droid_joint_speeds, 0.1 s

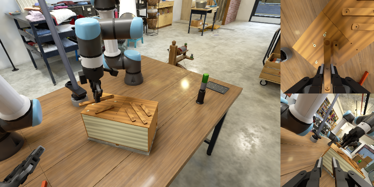R joints -26 24 103 42 64 -37, 415 -329 199, -62 78 -9, 58 52 63, 24. L joints 43 8 98 103 85 -65, 338 -51 237, -9 -3 -100, 95 -31 -8, 15. Camera 854 -306 619, -58 58 -57, 72 70 -3

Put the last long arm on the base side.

[-0.52, -0.40, 0.31, 0.55, 0.24, 0.51, 0.64, 0.07, -0.06, 0.30, 0.31, 0.24, 0.14, 1.00]
